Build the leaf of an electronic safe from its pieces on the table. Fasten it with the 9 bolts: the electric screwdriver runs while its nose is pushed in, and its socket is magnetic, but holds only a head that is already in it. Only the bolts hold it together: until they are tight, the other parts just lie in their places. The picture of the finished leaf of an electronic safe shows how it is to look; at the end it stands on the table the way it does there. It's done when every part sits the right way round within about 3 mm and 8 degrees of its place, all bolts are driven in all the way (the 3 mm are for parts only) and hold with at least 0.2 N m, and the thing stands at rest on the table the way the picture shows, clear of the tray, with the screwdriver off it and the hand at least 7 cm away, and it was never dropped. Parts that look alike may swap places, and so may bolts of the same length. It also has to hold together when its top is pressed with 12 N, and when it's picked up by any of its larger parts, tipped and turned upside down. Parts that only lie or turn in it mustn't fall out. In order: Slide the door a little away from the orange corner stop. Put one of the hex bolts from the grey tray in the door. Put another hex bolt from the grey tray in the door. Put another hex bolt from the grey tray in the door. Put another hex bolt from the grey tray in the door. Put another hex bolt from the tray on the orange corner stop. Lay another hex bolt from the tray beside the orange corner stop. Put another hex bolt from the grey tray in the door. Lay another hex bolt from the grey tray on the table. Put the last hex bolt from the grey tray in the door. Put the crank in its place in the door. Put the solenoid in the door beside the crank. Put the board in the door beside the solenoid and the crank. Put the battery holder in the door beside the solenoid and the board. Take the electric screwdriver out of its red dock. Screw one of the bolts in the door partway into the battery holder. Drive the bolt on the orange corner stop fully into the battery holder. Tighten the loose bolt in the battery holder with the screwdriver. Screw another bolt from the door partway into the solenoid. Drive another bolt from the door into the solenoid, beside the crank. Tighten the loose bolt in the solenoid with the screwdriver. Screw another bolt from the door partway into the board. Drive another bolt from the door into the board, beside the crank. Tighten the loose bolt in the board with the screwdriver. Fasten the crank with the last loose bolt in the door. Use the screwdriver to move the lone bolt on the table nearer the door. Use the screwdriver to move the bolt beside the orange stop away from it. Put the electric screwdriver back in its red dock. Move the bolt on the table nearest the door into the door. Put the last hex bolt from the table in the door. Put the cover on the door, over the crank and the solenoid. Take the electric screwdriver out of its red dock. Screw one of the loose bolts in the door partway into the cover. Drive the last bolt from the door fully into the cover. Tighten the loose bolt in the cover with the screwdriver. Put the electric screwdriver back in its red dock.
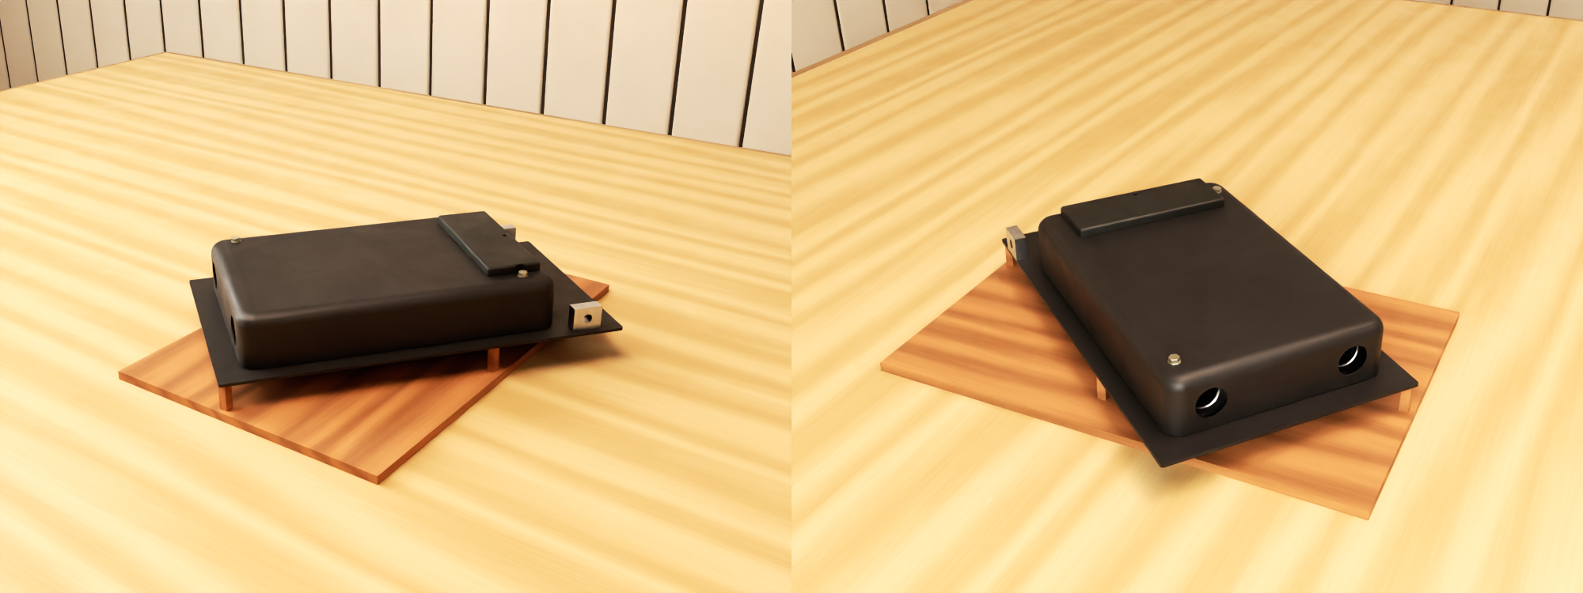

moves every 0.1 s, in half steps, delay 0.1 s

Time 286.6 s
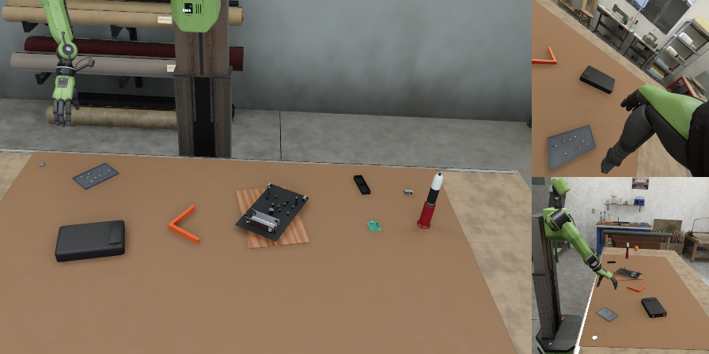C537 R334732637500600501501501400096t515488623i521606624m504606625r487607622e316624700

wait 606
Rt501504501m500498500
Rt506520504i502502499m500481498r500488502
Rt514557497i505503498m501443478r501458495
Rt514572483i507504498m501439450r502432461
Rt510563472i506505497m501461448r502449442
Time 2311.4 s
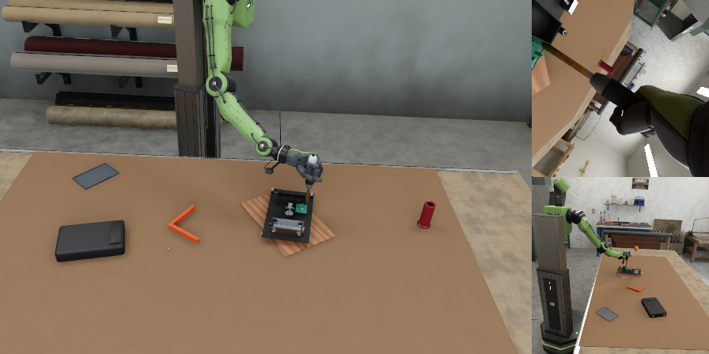C537 R553749579541507409591504541000t535564603i520538567m505537567r490535561e466707657

hold
hold
hold
hold
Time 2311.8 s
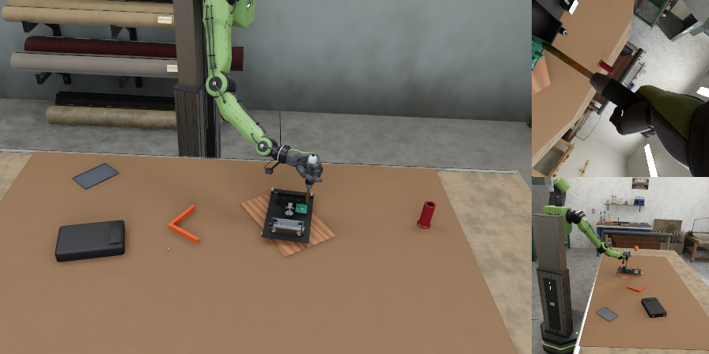C537 R553749579541507409591504541000t535564603i520538567m506537567r490535561e466707657

hold
hold
Ri500507490m500509492
hold
hold
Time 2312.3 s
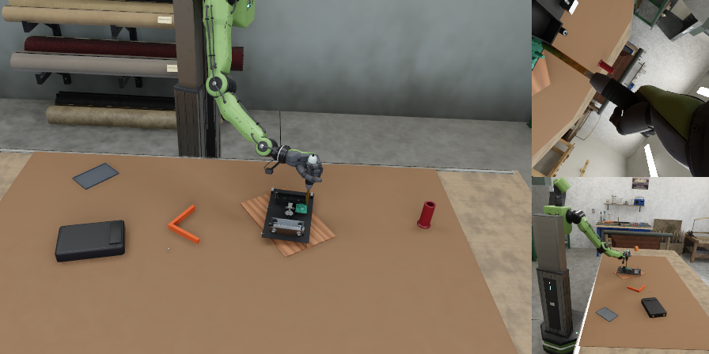C537 R553749579541507409591504541000t535564603i520538567m506537567r490535561e466707657

Rm499509491
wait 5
Ri501507491
Rm500510492r499509492
hold
hold
hold
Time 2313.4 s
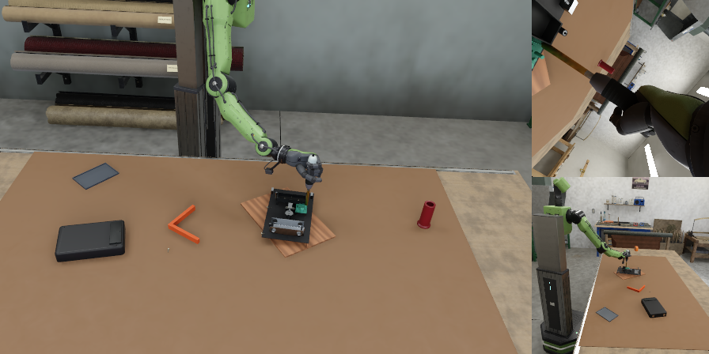C537 R553749579541507409591504541000t535564603i520538567m505537567r490535560e466707657

hold
R500502500m501510492
R499498502
R499496502500498500500
R499496502
R500494504i501507490r499510493
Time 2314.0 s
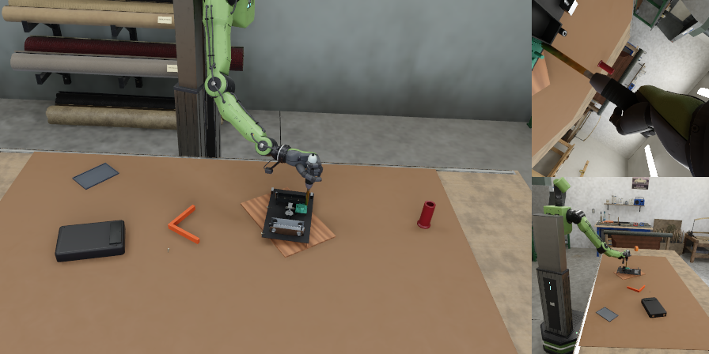C537 R553749579541507409591504542000t535564603i520538567m506537567r490535560e465707657

R500492504500498500500
R500490504
Rm499510492
R498492504
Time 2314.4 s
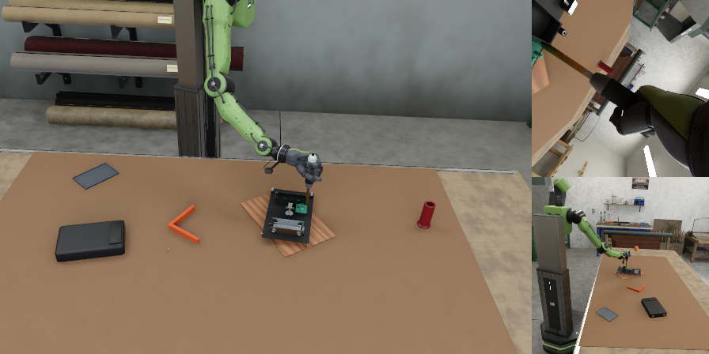C537 R553748579542506410590504542000t535564603i520538567m506537567r490535560e464707657

hold
hold
hold
hold
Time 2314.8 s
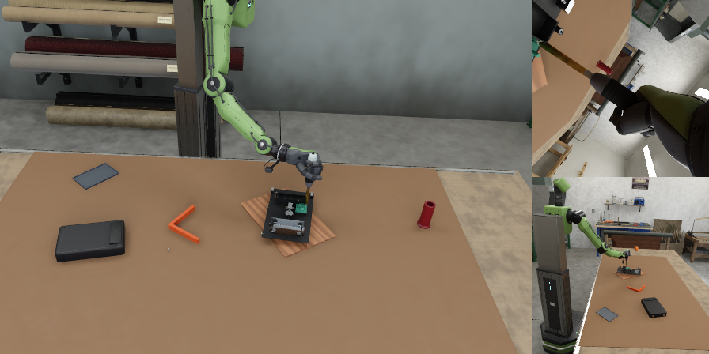C537 R553747580542506410590504543000t535564603i520538567m505537567r490535560e464707656

R499498502
hold
hold
hold
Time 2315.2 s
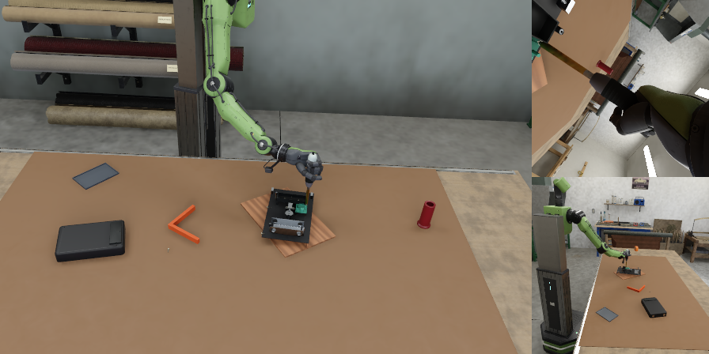C537 R553747579542507410590504543000t535564603i520538567m505537567r490535560e464707656

hold
Rm500509492
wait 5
R499496502
R499492502r500510493
R499486502
R499484502499498502500
R499484502
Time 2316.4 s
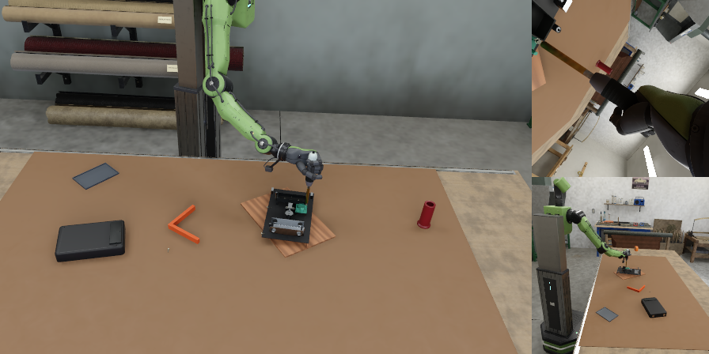C537 R554746579543507410590504543000t535564603i520538567m505537567r491535561e463707656

R499490502
R499494502
Rm501509492
hold
Rr499509493
hold
